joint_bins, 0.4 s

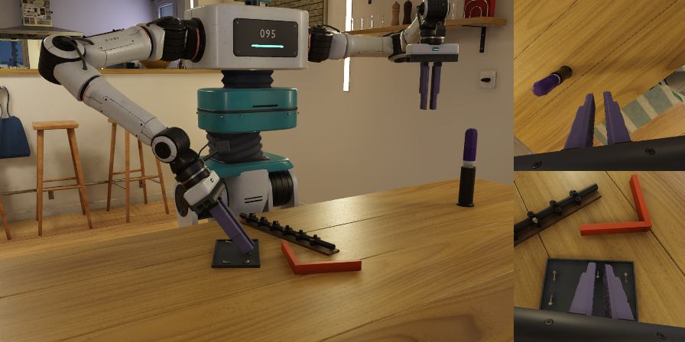R joints 66 69 -106 106 -99 22 -19, 442 -239 25, 35 47 -81, 81 -59 0, 13. L joints 75 82 -57 116 -84 106 5, 359 400 286, 0 0 -100, -50 -87 0, 15. Torso joints 399. Base. Camera 1261 -707 379, -84 51 -20, 52 86 0

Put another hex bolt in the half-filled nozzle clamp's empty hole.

126 126 128 125 128 126 127 26 128 128 128 128 128 128 128 30 128 128 128 128
